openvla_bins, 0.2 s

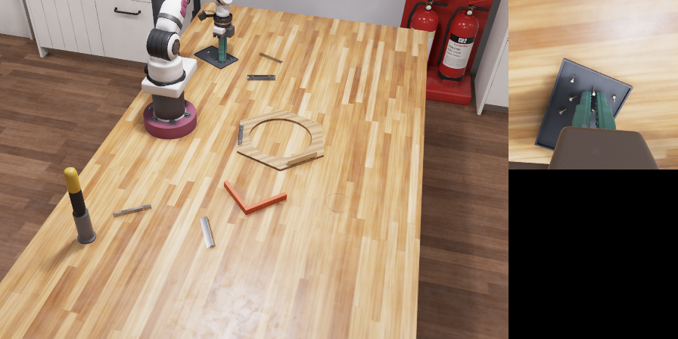R -119 -424 2109, -4 74 67, -43 60 -68, 6. Camera 1107, 2 -75 -66

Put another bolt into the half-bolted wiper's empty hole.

134 128 110 123 124 124 0
